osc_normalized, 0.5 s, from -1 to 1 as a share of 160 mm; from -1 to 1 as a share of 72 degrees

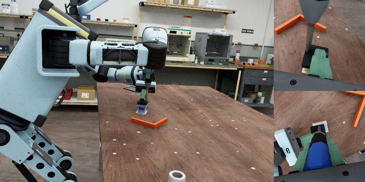R 504 -40 206, 0 0 -100, -51 -86 0, 33. L 493 -13 77, -45 -75 -49, -86 52 -1, 0. Base. Camera 6 -1199 422, 35 91 -23, 94 -34 7

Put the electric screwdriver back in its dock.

[0.002, -0.004, 0.155, -0.001, 0.000, -0.050, 0.98, 0.001, 0.001, 0.018, 0.000, 0.000, 0.000, 1.00, 0.000, 0.000, 0.000]
